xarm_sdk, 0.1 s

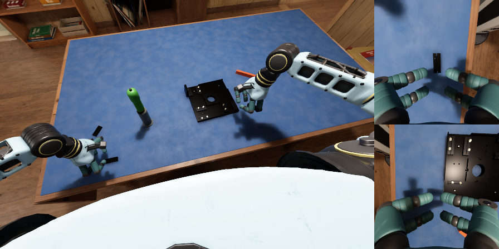R 386 -307 867, -2 20 -98, 99 11 0, 10, tips 19 -13 109, 19 13 109, -19 13 109, -19 -13 109. L 311 276 808, -1 -12 -99, -100 3 0, 26, tips 19 21 109, 19 -21 109, -19 -21 109, -19 21 109. Base. Camera 113 -14 1365, 43 -10 -90, -22 -97 0
right.set_servo_cartesian([386.2, -307.1, 867.2, -179.9, -11.9, 96.0])
right.set_gripper_position(75)
right.move_thumb(18.6, -12.9, 109.1)
right.move_index(18.6, 13.1, 109.3)
right.move_middle(-18.6, 13.4, 109.1)
right.move_ring(-18.6, -13.1, 109.4)
left.set_servo_cartesian([311.3, 276.4, 807.8, 179.9, -7.0, -91.7])
left.set_gripper_position(201)
left.move_thumb(18.5, 21.3, 109.2)
left.move_index(18.6, -21.3, 109.3)
left.move_middle(-18.6, -21.0, 109.1)
left.move_ring(-18.6, 21.2, 109.4)
base.move(0.0, 0.0, 0.0)

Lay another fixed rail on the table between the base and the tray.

right.set_servo_cartesian([386.2, -307.3, 867.1, -179.9, -11.9, 96.0])
right.move_index(18.6, 13.2, 109.2)
right.move_middle(-18.6, 12.9, 108.9)
right.move_ring(-18.6, -13.2, 109.6)
left.set_servo_cartesian([310.2, 276.6, 803.3, 180.1, -7.0, -90.1])
left.set_gripper_position(200)
left.move_thumb(18.5, 21.3, 109.3)
left.move_index(18.6, -21.4, 109.2)
left.move_middle(-18.6, -21.3, 109.1)
left.move_ring(-18.6, 21.2, 109.3)
base.move(-0.1, 0.2, 0.0)
